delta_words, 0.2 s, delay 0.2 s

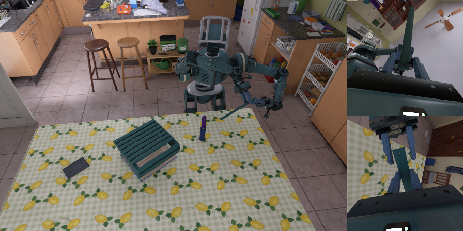R 464 957 1116, 43 71 -56, 42 -71 -57, 25. L 506 971 1130, -90 -39 -18, 42 -71 -57, 46. Base. Camera 1283, -1 70 72, 100 2 0

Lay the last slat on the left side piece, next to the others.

R left 12 up 11 away 6 tipaway 0 close 25 L right 14 down 6 away 3
